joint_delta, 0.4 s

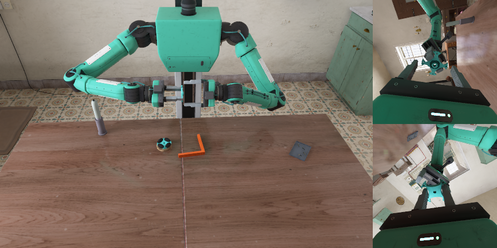R joints 53 53 -62 122 -35 29 -48, 473 -36 327, 1 100 0, -91 1 42, 36. L joints 32 33 -36 122 104 -44 28, 474 -9 328, 3 -100 0, 34 1 -94, 88. Torso joints 630. Base. Camera 1443 -4 989, -76 -1 -65, 0 100 0

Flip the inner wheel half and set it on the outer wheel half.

R500500500500500500500484 L506491489499485506511500
